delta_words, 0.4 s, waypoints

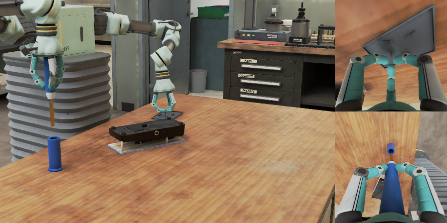R -357 297 1439, 0 100 1, -45 -1 89, 23, tips 0 -18 146, 17 9 146, -18 11 146. L -2 550 2057, 11 98 -13, 37 8 93, 12, tips 0 14 133, 12 -7 133, -12 -7 133. Base. Camera 576, 0 26 97, 100 0 0

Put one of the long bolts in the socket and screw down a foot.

R up 1 close 15t499525486i467484475m533481476 L right 1 down 26 near 1 tipaway 0 open 1t500500500i500500500m500500500 B500500500
